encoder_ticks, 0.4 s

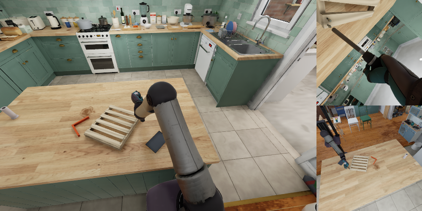R joints -18 55 5 89 21 -48 -109, 751 175 205, 86 -51 -9, 50 86 -13, 0, tips 35 64 102, 20 38 67, 5 37 68, -9 33 63, -22 31 61. Torso joints 680. Base. Camera 24 144 808, 70 -9 -71, -13 -99 0
1840,2672,2104,3063,2283,1500,808,0,35,64,102,20,38,67,5,37,68,-9,33,63,-22,31,61,680,0,0,2048

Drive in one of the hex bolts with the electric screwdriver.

1841,2675,2104,3063,2281,1499,810,0,34,65,102,22,48,59,5,45,56,-10,43,52,-22,39,47,680,0,0,2048
